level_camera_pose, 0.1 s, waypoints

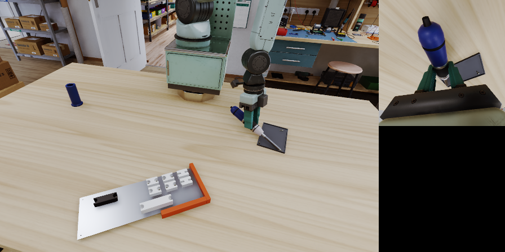R 243 432 587, 13 98 -14, 71 0 70, 32. Camera 1247, 2 61 79, 100 -3 0
R561608397513598486571500570032

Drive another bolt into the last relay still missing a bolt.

R562608396512598487571500570000
